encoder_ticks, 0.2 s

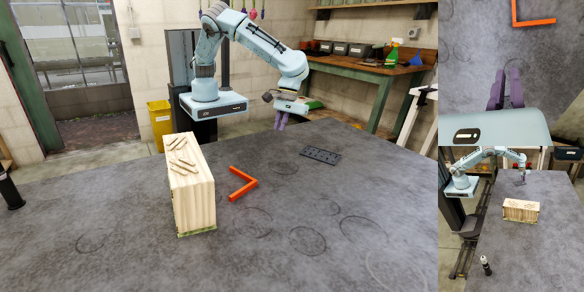R joints 15 54 42 80 -82 77 -93, 688 24 200, 15 -30 -94, -90 -43 0, 10. Torso joints 550. Base. Camera 1268 -449 521, -81 35 -48, 41 91 -2
2216,2667,2523,2958,1117,2923,988,10,550,0,0,2048

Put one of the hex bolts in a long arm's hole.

2141,2673,2487,3000,1053,2927,1116,10,549,0,0,2048
